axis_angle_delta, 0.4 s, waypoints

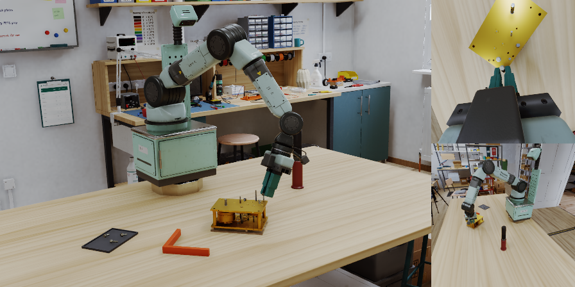R 489 54 99, -2 -40 -92, -100 5 1, 11. Camera 1736 -913 624, -82 52 -23, 54 84 -4

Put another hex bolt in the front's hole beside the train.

position: 0.2 -0.1 -0.6; rotation: 0.85 -0.32 -0.42 0.3; gripper: 0.0
